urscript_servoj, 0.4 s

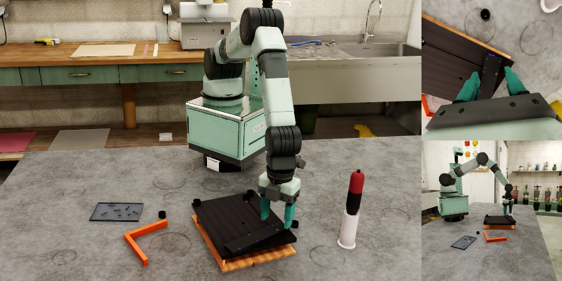R joints -56 57 -5 85 7 38 43, 337 410 94, 0 0 -100, -9 100 0, 56. Camera 1141 840 712, -71 -58 -40, -63 78 0
servoj([-0.9781, 0.9908, -0.0927, 1.4916, 0.1225, 0.6622, 0.7441])
rq_move(102)

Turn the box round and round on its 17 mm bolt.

servoj([-1.0162, 1.0177, -0.1752, 1.4801, 0.2414, 0.6637, 1.0265])
